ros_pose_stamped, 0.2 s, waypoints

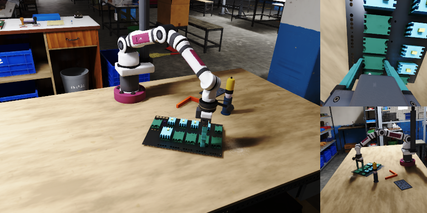R 517 141 22, 0 0 -100, -80 60 0, 65. Camera 1222 -380 621, -80 37 -47, 41 91 2
pose: {position: {x: 0.5165, y: 0.1409, z: 0.0224}, orientation: {x: -0.445, y: 0.896, z: 0.001, w: 0.001}}
gripper: {position: 0.0648}

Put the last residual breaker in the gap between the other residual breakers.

pose: {position: {x: 0.5159, y: 0.1403, z: 0.0205}, orientation: {x: -0.445, y: 0.895, z: 0.000, w: -0.001}}
gripper: {position: 0.0798}
